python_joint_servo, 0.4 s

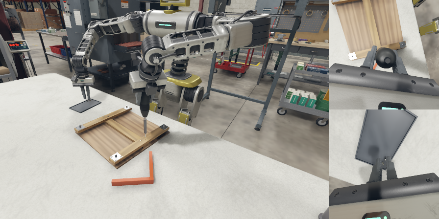R joints 58 74 -90 103 73 -62 -11, 359 -377 39, 0 1 -100, 70 -71 0, 12. L joints 94 45 -104 92 118 -73 -80, 437 148 210, -22 -38 -90, -87 50 0, 36. Torso joints 449. Base. Camera 857 522 481, -73 -49 -48, -58 82 4
right.servo_j([1.008, 1.284, -1.569, 1.798, 1.277, -1.084, -0.187])
right.gripper.move(0.012)
left.servo_j([1.635, 0.781, -1.807, 1.607, 2.062, -1.275, -1.389])
left.gripper.move(0.036)
torso.move(0.449)
base.move(0.000, 0.000, 0.000)

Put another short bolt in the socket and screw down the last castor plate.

right.servo_j([0.991, 1.266, -1.576, 1.771, 1.267, -1.068, -0.201])
left.servo_j([1.616, 0.780, -1.809, 1.602, 2.051, -1.262, -1.394])
left.gripper.move(0.026)
